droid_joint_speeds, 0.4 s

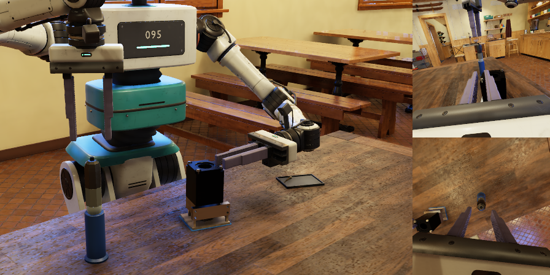R joints 107 50 -91 81 -81 104 -124, 511 -332 1024, 0 0 -100, -42 -91 0, 52. L joints 41 30 -48 76 -47 60 -87, 507 -14 911, 0 -100 -8, -100 0 1, 18. Torso joints 321. Base. Camera 1440 -697 1311, -79 54 -29, 56 83 2

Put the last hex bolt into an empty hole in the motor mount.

[0.00, 0.00, 0.00, 0.00, 0.00, 0.00, 0.00, 0.59, 0.15, 0.14, -0.10, 0.13, 0.01, 0.02, 0.49, 0.89, 0.000, 0.000, 0.000, 0.000]
